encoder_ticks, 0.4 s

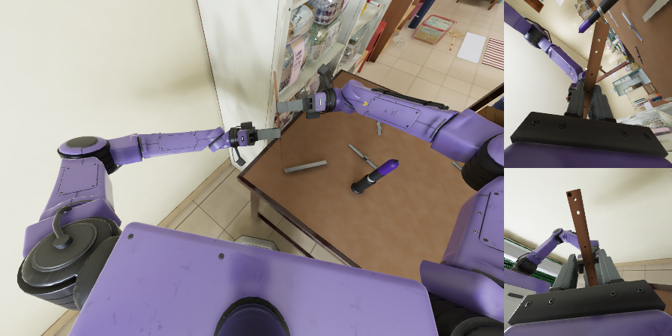R joints 102 32 61 78 34 -70 134, 548 3 260, -19 97 -18, 76 3 -65, 40. L joints 68 51 84 103 42 -42 -90, 497 2 198, 19 -97 17, 76 4 -65, 18. Torso joints 703. Base. Camera 114 12 640, 47 9 -88, 19 -98 0
3213,2418,2740,2933,2438,1248,3573,40,2825,2624,3007,3222,2523,1575,1021,18,703,0,0,2048

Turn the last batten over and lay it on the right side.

3237,2457,2721,2944,2421,1219,3579,40,2835,2642,2996,3233,2513,1575,1032,0,703,0,0,2048
